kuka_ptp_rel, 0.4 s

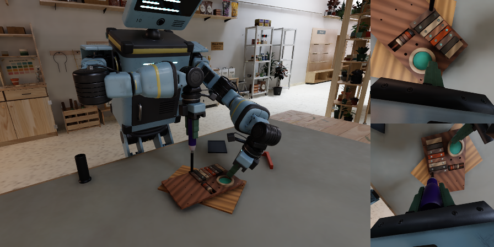R joints 104 19 -88 105 -97 91 -2, 426 -32 193, 0 0 -100, 100 -6 0, 34. L joints 87 -7 -58 14 74 -97 -133, 540 61 44, -47 -25 -85, -48 88 0, 0. Torso joints 456. Base. Camera 1022 -445 472, -80 51 -31, 55 83 -3

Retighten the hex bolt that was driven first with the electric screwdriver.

R: GRIP(20.2)
L: GRIP(0.2)
